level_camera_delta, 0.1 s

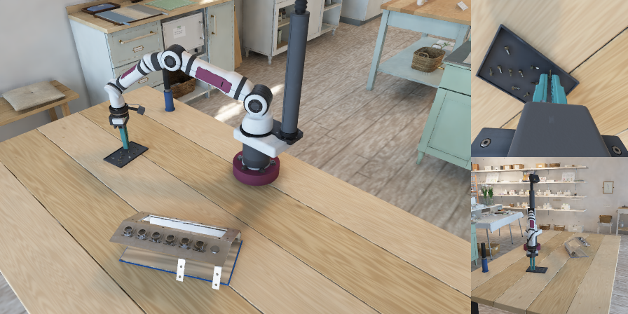R -434 828 1217, 0 100 -1, 1 1 100, 6. Camera 850, 0 59 81, 100 0 0

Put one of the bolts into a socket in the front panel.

R505472477499502497497
